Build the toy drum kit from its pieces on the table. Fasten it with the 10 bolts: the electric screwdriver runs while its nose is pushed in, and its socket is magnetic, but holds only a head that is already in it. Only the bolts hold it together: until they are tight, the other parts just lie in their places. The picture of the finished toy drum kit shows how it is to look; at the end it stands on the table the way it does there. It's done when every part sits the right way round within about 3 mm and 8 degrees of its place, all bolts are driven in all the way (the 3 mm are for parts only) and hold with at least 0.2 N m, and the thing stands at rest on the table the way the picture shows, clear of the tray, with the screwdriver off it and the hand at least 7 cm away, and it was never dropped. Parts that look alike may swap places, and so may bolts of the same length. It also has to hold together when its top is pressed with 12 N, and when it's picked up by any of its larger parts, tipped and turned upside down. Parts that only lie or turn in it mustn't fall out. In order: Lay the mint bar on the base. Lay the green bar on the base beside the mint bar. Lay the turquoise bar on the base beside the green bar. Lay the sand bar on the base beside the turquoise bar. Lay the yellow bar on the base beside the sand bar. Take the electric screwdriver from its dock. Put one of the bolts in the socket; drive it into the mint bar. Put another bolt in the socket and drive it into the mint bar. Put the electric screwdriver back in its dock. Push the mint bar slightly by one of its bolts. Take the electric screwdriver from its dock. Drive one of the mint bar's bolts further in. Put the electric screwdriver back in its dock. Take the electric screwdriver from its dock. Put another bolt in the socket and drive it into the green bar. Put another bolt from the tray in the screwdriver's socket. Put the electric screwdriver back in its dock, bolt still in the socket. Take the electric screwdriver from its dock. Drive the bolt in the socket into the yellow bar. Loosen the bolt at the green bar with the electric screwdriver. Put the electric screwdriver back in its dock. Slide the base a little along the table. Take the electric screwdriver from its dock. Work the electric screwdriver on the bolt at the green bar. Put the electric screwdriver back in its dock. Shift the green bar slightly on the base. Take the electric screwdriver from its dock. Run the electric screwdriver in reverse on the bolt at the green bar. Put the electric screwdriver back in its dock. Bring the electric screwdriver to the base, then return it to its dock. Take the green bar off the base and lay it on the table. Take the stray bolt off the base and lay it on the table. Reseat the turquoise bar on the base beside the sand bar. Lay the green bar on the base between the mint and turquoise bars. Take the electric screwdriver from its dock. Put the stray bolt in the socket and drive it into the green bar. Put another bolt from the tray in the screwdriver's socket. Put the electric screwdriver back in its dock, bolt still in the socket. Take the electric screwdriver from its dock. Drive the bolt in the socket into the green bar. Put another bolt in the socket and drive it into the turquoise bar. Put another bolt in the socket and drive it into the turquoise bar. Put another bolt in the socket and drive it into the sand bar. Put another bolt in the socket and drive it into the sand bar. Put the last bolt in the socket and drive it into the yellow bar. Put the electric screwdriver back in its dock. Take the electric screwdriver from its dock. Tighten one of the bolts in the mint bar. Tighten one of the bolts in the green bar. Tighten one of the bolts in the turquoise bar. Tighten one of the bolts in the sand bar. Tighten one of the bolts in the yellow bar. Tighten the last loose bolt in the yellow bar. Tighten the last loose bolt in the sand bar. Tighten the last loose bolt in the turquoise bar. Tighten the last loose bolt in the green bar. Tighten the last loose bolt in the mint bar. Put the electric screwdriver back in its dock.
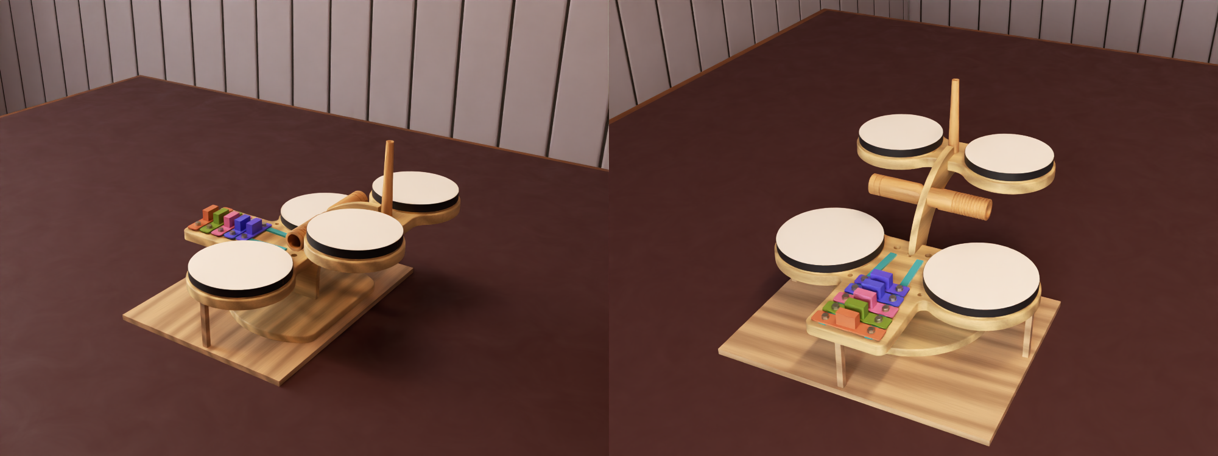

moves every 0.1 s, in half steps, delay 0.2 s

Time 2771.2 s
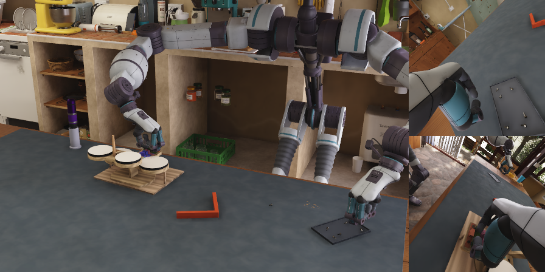C521 R447678665500600500584500446003t524541633i527574635m509555584e440593781 L609678541500600500578500562000t524456634i527428636m509446593e719627626

hold
hold
hold
hold
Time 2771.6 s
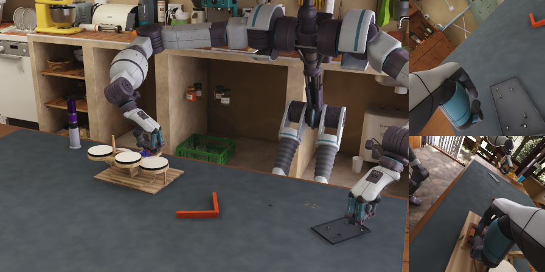C521 R447678665500600500584500446003t524542633i527574635m509555584e440593781 L609678541500600500578500563000t524456634i527428636m509446593e719627626

hold
Rt500501500i500499500m500500502
Rt500499500i500501500m500500503
Ri500502500
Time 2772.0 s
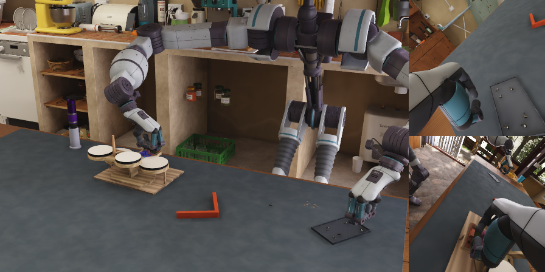C521 R447678665500600500584500446002t524542633i527574635m509555584e440593781 L609678541500600500578500562000t524456634i527428636m509446593e719627626

Rt500497500i500503500m500500503
Rt500495500i499505500m500499504
Rm500499505
hold
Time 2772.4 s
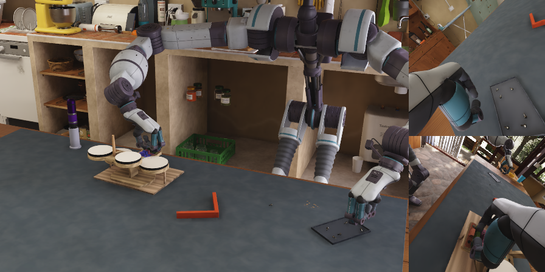C521 R447678665500600500584500446007t524539633i527578635m509554588e440593781 L609678541500600500578500562000t524456634i527428636m509446593e719627626

Rm500500502
R500498500m500501501
hold
R500498500m500500501
R500498500
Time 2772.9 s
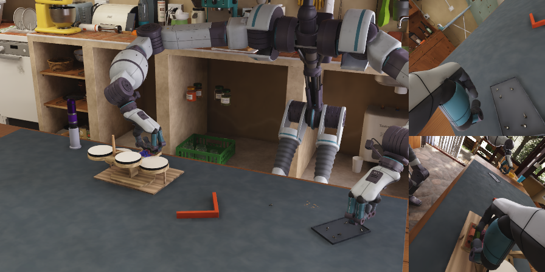C521 R447678665500600500584500446011t524536633i526580635m509554592e440593781 L609678541500600500578500562000t524456634i527428636m509446593e719627626

R499494498
R499488498
R498480497
R497476495
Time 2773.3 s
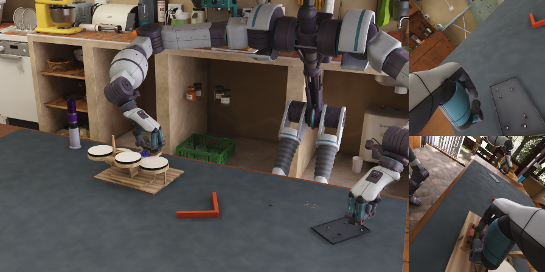C521 R447676665500600500584500446011t524536633i526580635m509554593e440592781 L609678541500600500578500562000t524456634i527428636m509446593e719627626

R493472488
R489472479500498500500
R483474468500494500500
R477480460500494500500
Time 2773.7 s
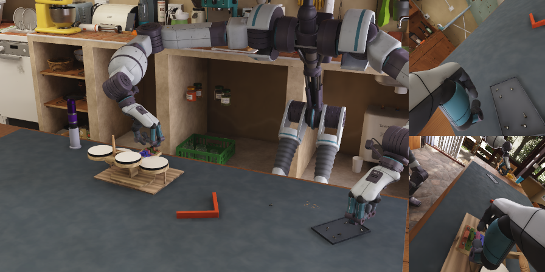C521 R445671662500600500584500446011t524536633i526580635m509554593e440592779 L609678541500600500578500562000t524456634i527428636m509446593e719627626

R476482458500494500500
R478484462500494500500
R484488470e498496463
R490492480500496500500
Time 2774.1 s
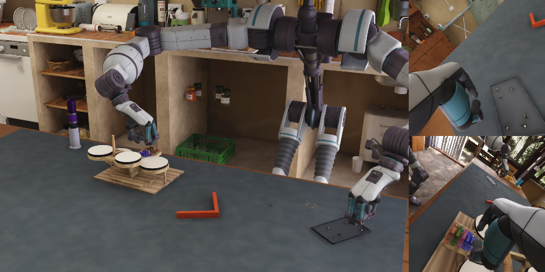C521 R440667654500600500587500451011t524536633i526580635m509554593e439593770 L609678540500600500578500563000t524456634i527428636m509446593e719627626

R495494492
R501500497
hold
hold
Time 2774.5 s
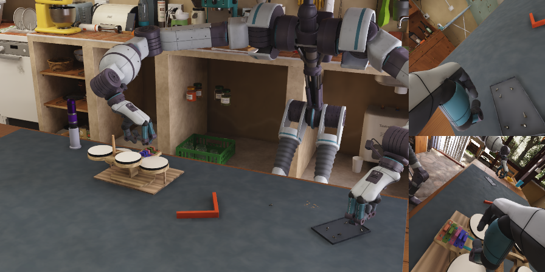C521 R440666652500600500588500452011t524536633i526580635m509554593e439592767 L609678541500600500578500562000t524456634i527428636m509446593e719626626

hold
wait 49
Re501518502
Re502532503
Re505536504
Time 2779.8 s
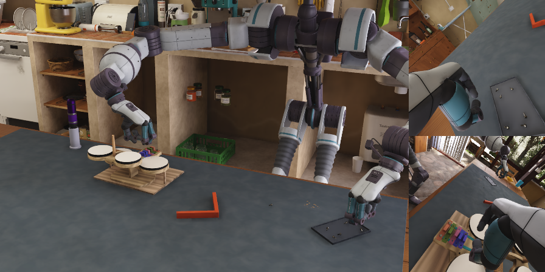C521 R439665652500600500588500452011t524536633i526580635m509554593e439594767 L609678541500600500578500562000t524456634i527428636m509446593e719626626

Re506534501
Re506534501
Re506536501
Re507536500
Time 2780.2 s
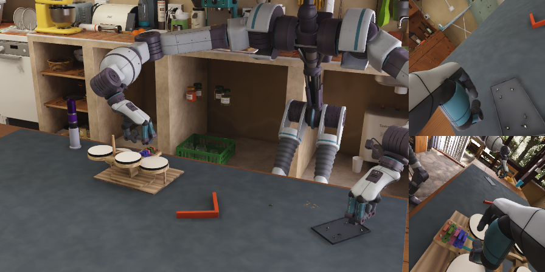C521 R439665652500600500588499452011t524536633i526580635m509554593e440601768 L609678540500600500578500563000t524456634i527428636m509446593e719626626

Re509538499
Re508540497
Re510542496
Re511544495
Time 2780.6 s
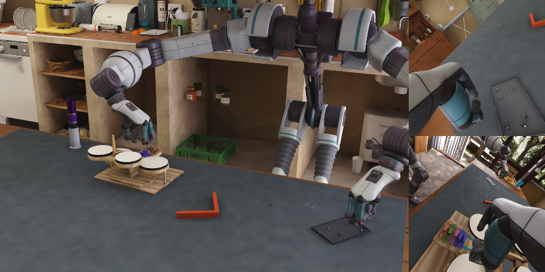C521 R440665652500600500588499452011t524536633i526580635m509554593e441609768 L609678541500600500578500563000t524456634i527428636m509446593e719626626

Re513544494
Re514546492
Re515548491
Re516550488
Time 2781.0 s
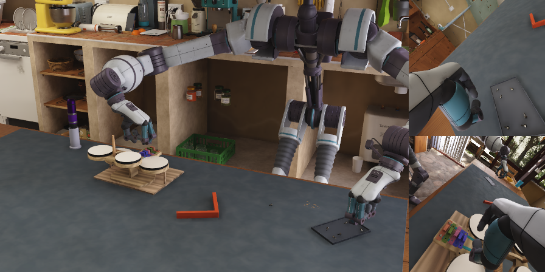C521 R440665652500600499588499452011t524536633i526580635m509554593e444618767 L609678541500600500578500562000t524456634i527428636m509446593e719626626

Re519552486
Re522552482
Re525554480
Re526556477
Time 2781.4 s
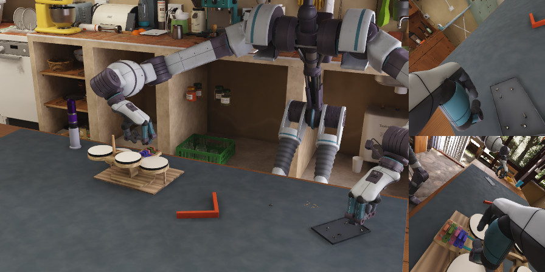C521 R439665652501600499588499452011t524536633i526580635m509554593e448629764 L609678540500600500578500563000t524456634i527428636m509446593e719626626

Re528556473
Re530554469
Re529550468
hold
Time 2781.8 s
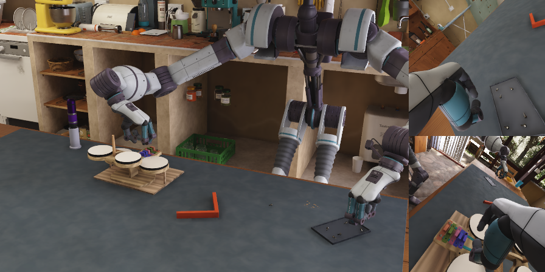C521 R439665652501600499588499452011t524536633i526580635m509554593e454640759 L609678541500600500578500562000t524456634i527428636m509446593e719626626

hold
R500498500501500502500
hold
R500500500
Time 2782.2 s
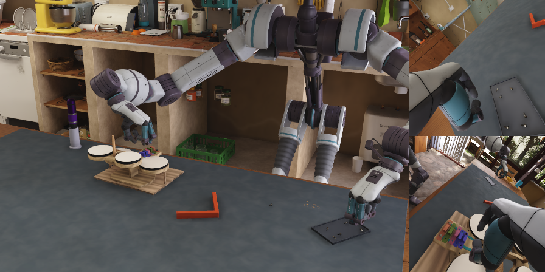C521 R439665652500600500588499452011t524536633i526580635m509554593e456644757 L609678540500600500578500562000t524456634i527428636m509446593e719626626

hold
hold
R500496500
R500490500
R500478500e487476506
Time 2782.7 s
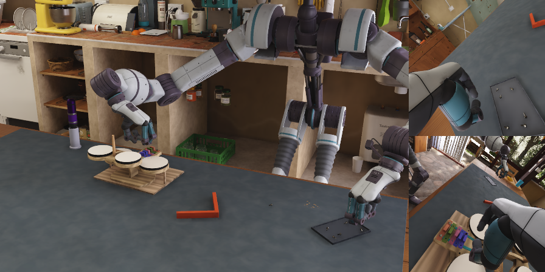C521 R440665652500600500588500452011t524536633i526580635m509554593e456644757 L609678541500600500578500562000t524456634i527428636m509446593e719626626

R502466499e481466507
R498450501500502500500t500496500i500504500
R496440505500506500500t500493500i499508500e483472503
R487426510500512500500t500491500i499510500e473450521
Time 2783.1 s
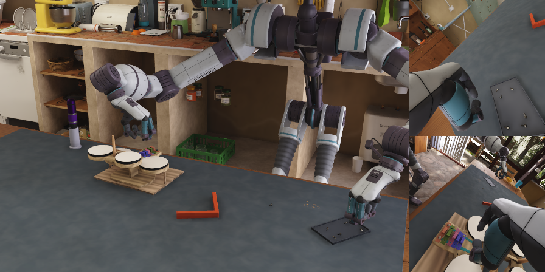C521 R440659652500600500587500451012t524535633i526581635m509554593e453639757 L609678541500600500578500563000t524456634i527428636m509446593e719626626

R480418517500518500500t499489504i498510504
R473414524499526498500t496489510i497510510e477452535
R467418530499534498500t497489514i497510513
R457434536500540500500t499491514i498510514
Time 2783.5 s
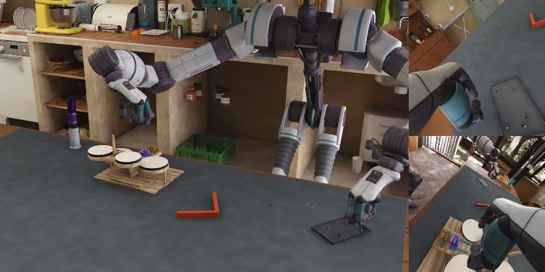C521 R436642655500600500581500441032t523522638i523595640m509554593e448629762 L609678541500600500578500563000t524456634i527428636m509446593e719626626

R451454542500544500500t502493509
R442474550499552498500t502496505i500504505
R433488558499558498500e508484592
R428496566498562501500t501499501e517504584
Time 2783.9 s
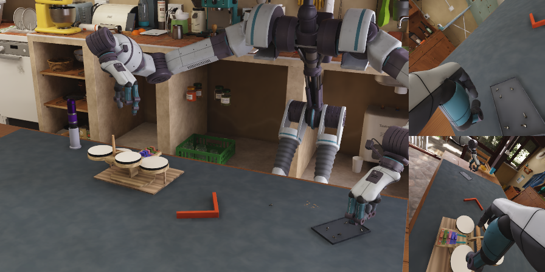C521 R426631663500600500557500418048t523511652i521606654m509554593e446622776 L609678540500600500578500562000t524456634i527428636m509446593e719626626

R429502568498562501500t501498500e527534566
R428504570501564502500t498499500e528536560
R428506570501566502500
R428502566501564502500t498500500
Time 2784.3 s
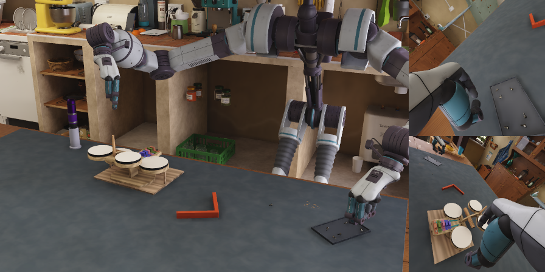C521 R411631677501600500515499401050t523510653i521606655m509554593e450626791 L609678541500600500578500563000t524456634i527428636m509446593e719626626

R429502563501560502500
R428502561501560502500
R426502563501564502500
R424500564503566501500
